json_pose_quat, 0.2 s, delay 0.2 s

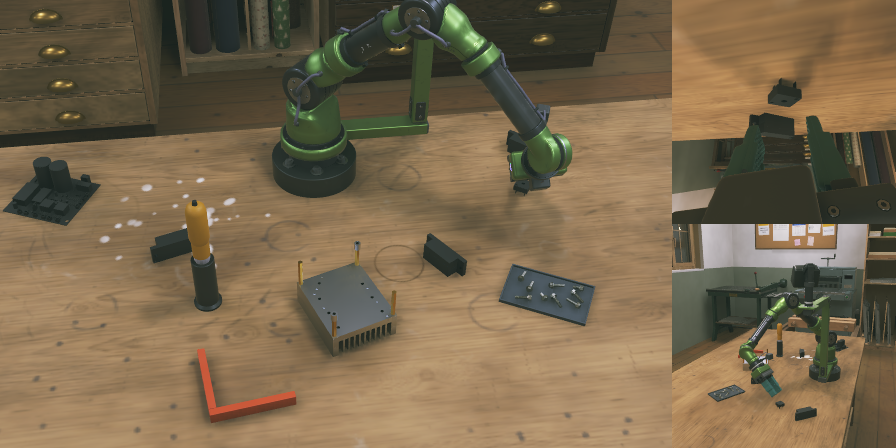R 140 397 69, -68 15 -71, -8 -99 -13, 43. Camera 1372 -139 1070, -74 10 -66, 13 99 0
{"arm": {"position": [0.140, 0.397, 0.069], "rotation": [0.075, -0.926, 0.014, 0.370], "gripper": 0.043}}

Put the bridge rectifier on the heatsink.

{"arm": {"position": [0.138, 0.405, 0.068], "rotation": [0.007, -0.936, -0.112, 0.334]}}
